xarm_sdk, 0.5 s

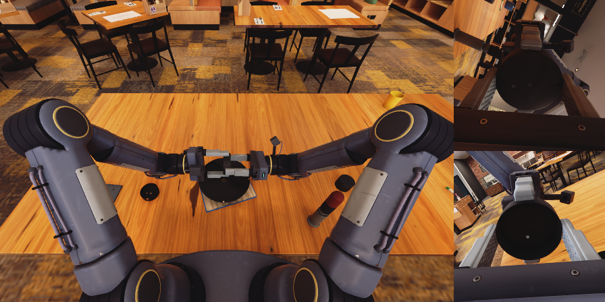R 413 -7 219, 2 100 0, 94 -2 -35, 73. L 413 5 221, 0 -100 0, 34 0 94, 72. Base. Head 0 50. Camera 50 0 728, 64 0 -77, 0 -100 0
right.set_servo_cartesian([413.2, -7.4, 219.5, -89.9, -69.4, -1.1])
right.set_gripper_position(561)
left.set_servo_cartesian([413.0, 4.9, 221.2, 89.7, 20.1, 0.0])
left.set_gripper_position(559)
base.move(0.0, 0.0, 0.0)
head.move(0.1, 50.3)

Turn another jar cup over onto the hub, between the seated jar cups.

right.set_servo_cartesian([412.5, -7.7, 220.6, -90.2, -69.9, -0.8])
right.set_gripper_position(486)
left.set_servo_cartesian([413.9, 4.9, 220.6, 89.7, 20.1, 0.5])
left.set_gripper_position(698)
base.move(0.0, -0.2, 0.0)
